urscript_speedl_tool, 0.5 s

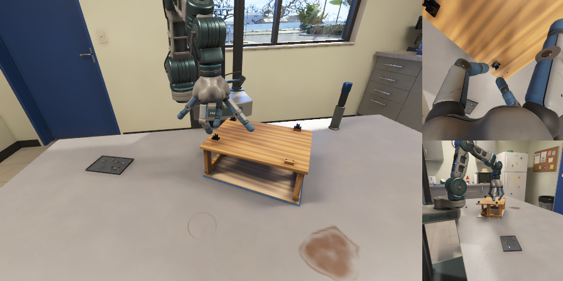R -5 270 553, 1 100 0, -45 0 -90, 28, tips 0 -23 157, 124 0 138, 0 23 158, -124 0 138. Base. Camera 448, -2 51 86, 100 4 0

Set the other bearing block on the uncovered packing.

speedl(in_tool([0.018, 0.001, 0.036, 0.00, -0.02, 0.00]), a=5)
rq_move(210)
set_thumb([0.000, 0.000, 0.000])
set_index([0.000, 0.000, 0.000])
set_middle([0.000, 0.000, 0.000])
set_ring([0.000, 0.000, 0.000])
set_base([0.000, 0.000, 0.000])
